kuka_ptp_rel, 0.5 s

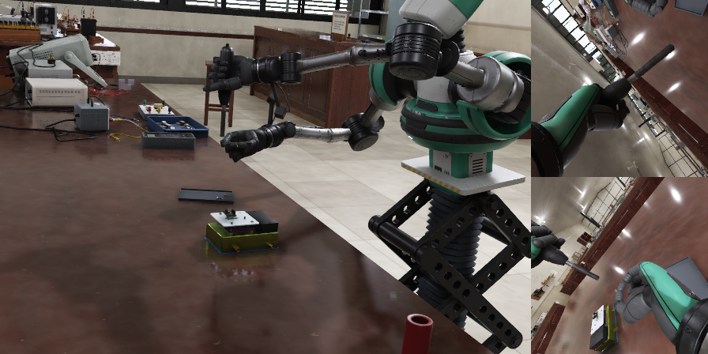R joints -1 43 -4 118 63 -17 73, 538 -185 161, 42 90 -8, 89 -43 -14, 0, tips 18 40 106, 19 53 107, 7 44 67, -10 41 60, -21 40 54. L joints 119 11 -111 88 14 -28 10, 653 -155 333, 99 -8 -11, 9 98 15, 0, tips 35 -64 103, 20 -39 66, 6 -38 66, -9 -34 62, -22 -32 59. Torso joints 212. Base. Camera 1106 1400 540, -37 -89 -26, -93 36 8

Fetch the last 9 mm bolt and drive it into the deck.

R: PTP_REL {A1 8.80, A2 -17.96, A3 5.49, A4 -16.09, A5 41.62, A6 -18.38, A7 -50.93}
L: PTP_REL {A1 0.19, A2 -0.07, A3 -0.02, A4 -0.02, A5 0.19, A6 0.00, A7 -0.06}
